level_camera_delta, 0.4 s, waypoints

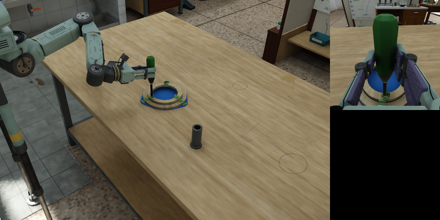R -69 759 1235, 86 20 48, 49 -1 -87, 33. Base. Camera 927, 0 62 78, 100 0 0

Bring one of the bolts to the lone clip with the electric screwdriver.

R501495499501500501486
